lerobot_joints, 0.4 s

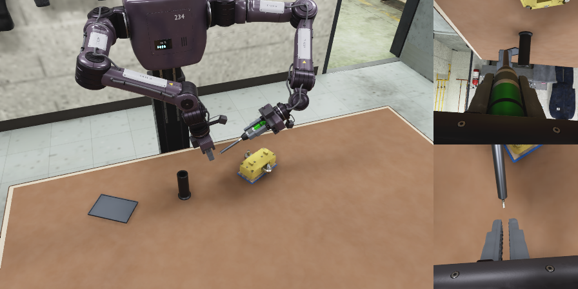R joints 88 15 -109 93 -56 0 -103, 442 50 865, 0 25 -97, 100 0 0, 8. L joints 90 72 -121 99 -24 48 41, 443 201 936, -1 -88 -48, 100 -1 0, 29. Torso joints 755. Base. Camera 1359 -214 1736, -72 23 -65, 31 95 -1
{"right_j1.pos": 87.9, "right_j2.pos": 14.7, "right_j3.pos": -109.2, "right_j4.pos": 92.6, "right_j5.pos": -55.7, "right_j6.pos": -0.2, "right_j7.pos": -102.6, "right_grip.pos": 7, "left_j1.pos": 90.3, "left_j2.pos": 72.0, "left_j3.pos": -121.0, "left_j4.pos": 99.3, "left_j5.pos": -24.4, "left_j6.pos": 48.2, "left_j7.pos": 40.7, "left_grip.pos": 27, "t1.pos": 755.4, "forward.pos": 0.0, "left.pos": 0.0, "turn_left.pos": 0.0}

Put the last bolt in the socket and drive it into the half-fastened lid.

{"right_j1.pos": 86.7, "right_j2.pos": 23.0, "right_j3.pos": -106.0, "right_j4.pos": 98.4, "right_j5.pos": -59.5, "right_j6.pos": -2.8, "right_j7.pos": -85.2, "right_grip.pos": 8, "left_j1.pos": 108.1, "left_j2.pos": 73.2, "left_j3.pos": -120.7, "left_j4.pos": 107.8, "left_j5.pos": -54.0, "left_j6.pos": 29.9, "left_j7.pos": 39.1, "left_grip.pos": 0, "t1.pos": 755.4, "forward.pos": 0.0, "left.pos": 0.1, "turn_left.pos": 0.0}
